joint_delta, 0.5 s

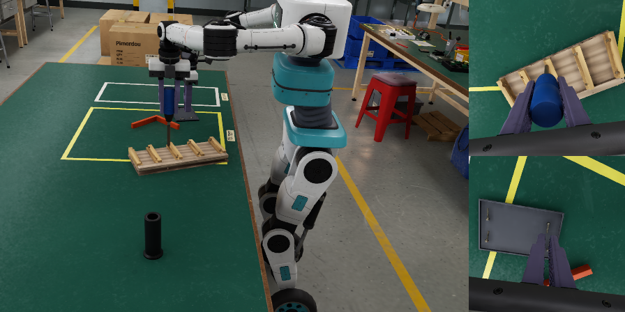R joints 66 41 -85 98 -110 82 -140, 451 -186 49, 0 1 -100, -31 95 1, 7. L joints 91 30 -98 92 -89 83 -19, 487 129 164, 0 0 -100, -99 -17 0, 35. Torso joints 392. Base. Camera 314 1519 724, -4 -89 -46, -100 0 7

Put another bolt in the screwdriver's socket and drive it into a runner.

R483499491493485480495501 L493500497496497494497465 B500500500
